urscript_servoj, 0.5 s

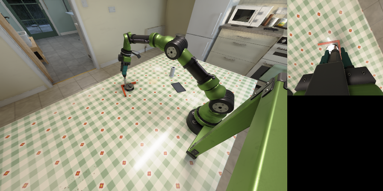R joints -12 51 -12 48 0 88 -96, 587 131 159, 11 28 -95, 93 -36 0, 37. Camera 38 445 547, 50 -47 -73, -69 -73 0
servoj([-0.2154, 0.8956, -0.2144, 0.8463, 0.0008, 1.5436, -1.6672])
rq_move(155)

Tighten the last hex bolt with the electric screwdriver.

servoj([-0.2219, 0.9022, -0.2217, 0.8614, -0.0058, 1.5162, -1.6568])
rq_move(255)
